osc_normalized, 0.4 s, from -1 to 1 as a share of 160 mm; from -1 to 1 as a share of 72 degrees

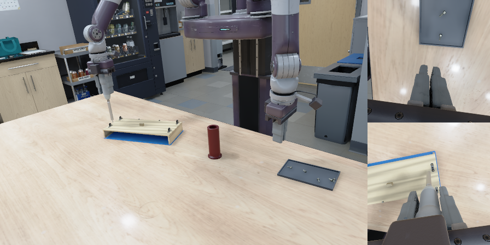R 547 -240 200, 1 1 -100, 42 -91 0, 35. L 337 417 94, -9 -9 -99, 100 4 -9, 7. Base. Camera 1031 804 487, -59 -70 -39, -73 67 -10

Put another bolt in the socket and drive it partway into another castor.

[0.000, 0.000, 0.000, 0.000, 0.000, 0.000, 1.00, -0.033, 0.310, -0.089, 0.040, -0.066, -0.295, 0.82, 0.000, 0.000, 0.000]
